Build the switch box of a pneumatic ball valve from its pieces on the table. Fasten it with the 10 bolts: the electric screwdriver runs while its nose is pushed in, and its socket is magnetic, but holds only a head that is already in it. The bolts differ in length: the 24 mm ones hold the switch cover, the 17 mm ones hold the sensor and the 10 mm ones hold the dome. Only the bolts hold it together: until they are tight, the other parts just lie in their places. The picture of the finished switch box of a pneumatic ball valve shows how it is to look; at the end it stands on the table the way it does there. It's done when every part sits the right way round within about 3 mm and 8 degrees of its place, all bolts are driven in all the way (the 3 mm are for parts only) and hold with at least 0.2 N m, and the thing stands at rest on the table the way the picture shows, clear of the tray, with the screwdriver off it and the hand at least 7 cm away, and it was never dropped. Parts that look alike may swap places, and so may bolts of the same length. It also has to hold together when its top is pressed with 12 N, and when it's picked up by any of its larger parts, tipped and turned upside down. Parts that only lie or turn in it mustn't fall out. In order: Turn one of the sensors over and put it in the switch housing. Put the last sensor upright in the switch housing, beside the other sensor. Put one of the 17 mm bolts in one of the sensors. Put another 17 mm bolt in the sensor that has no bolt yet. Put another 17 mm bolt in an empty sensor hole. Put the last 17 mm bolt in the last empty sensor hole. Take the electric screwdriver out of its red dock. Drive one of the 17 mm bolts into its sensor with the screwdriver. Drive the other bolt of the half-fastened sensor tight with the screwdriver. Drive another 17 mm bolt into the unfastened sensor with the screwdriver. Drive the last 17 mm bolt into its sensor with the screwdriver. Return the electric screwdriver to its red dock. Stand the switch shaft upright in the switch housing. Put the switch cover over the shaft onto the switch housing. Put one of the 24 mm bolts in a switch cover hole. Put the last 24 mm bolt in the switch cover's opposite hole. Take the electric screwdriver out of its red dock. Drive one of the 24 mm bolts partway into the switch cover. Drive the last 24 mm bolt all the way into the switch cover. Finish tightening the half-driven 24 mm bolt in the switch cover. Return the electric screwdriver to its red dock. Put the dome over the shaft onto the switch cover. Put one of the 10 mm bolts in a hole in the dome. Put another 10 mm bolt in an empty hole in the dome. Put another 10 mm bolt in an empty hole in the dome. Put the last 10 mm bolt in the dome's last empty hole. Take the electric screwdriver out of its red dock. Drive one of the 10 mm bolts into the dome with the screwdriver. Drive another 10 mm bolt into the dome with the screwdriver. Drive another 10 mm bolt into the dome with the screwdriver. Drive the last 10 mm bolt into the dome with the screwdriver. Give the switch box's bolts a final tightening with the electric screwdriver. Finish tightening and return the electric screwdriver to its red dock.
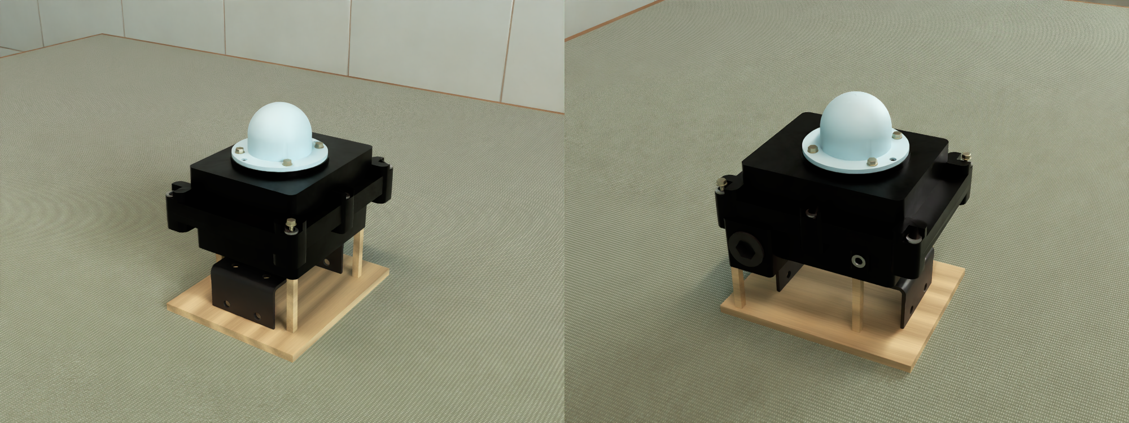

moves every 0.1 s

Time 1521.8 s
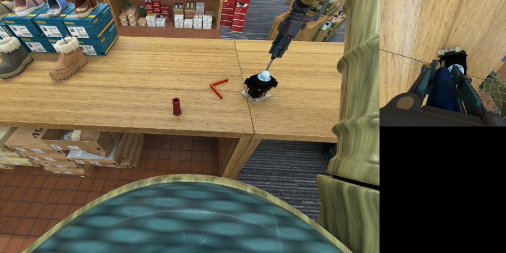C553 R611607454484598490501490401031e583513351

R499508500
R499509500
hold
R499510499
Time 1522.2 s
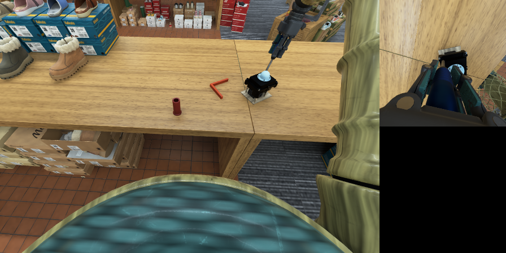C553 R611607454484598490501490401031e584513351

hold
hold
R500510500
hold
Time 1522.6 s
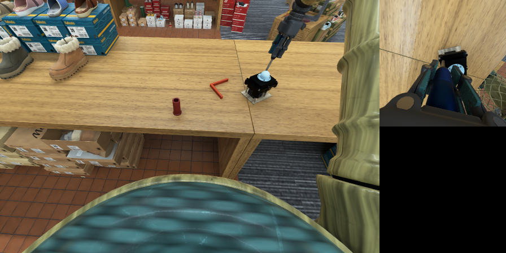C553 R611607454484598490501490401031e584513351

hold
hold
hold
hold
